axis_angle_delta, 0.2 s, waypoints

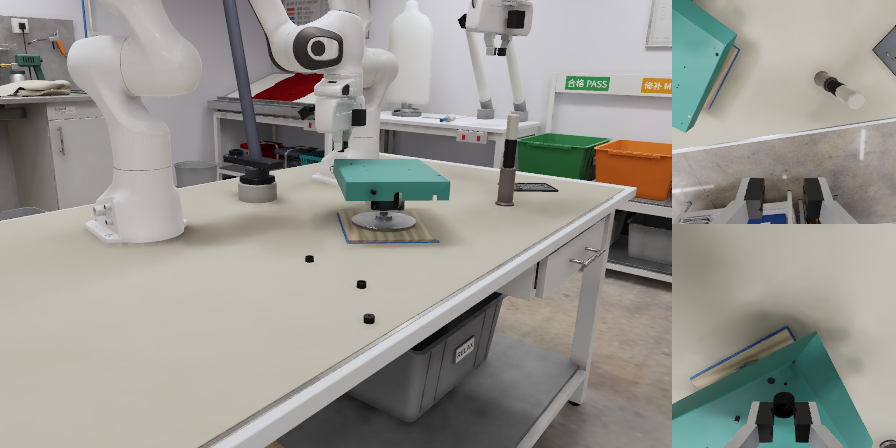R 256 31 167, 0 -1 -100, -26 97 0, 14. L 501 280 380, 0 -1 -100, 18 98 -1, 28. Camera 1067 -962 345, -61 74 -28, 77 64 2

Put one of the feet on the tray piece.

right position: 0.0 0.1 -0.2; rotation: 0.82 -0.57 0.02 0.1; gripper: 0.0
left position: 0.0 0.0 0.0
